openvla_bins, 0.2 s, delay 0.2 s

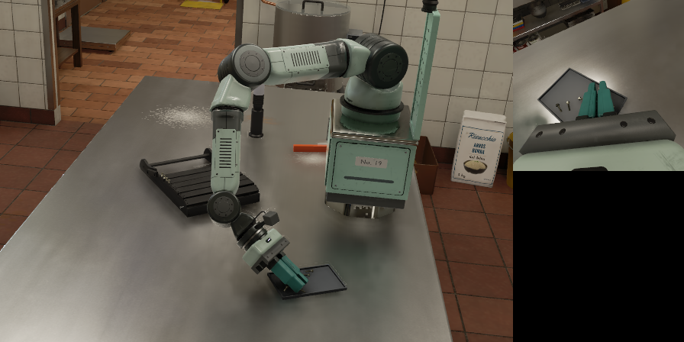R 89 237 1523, 71 69 -16, -50 34 -79, 7. Camera 874, 6 -90 -42

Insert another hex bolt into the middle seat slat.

129 125 126 128 128 128 15
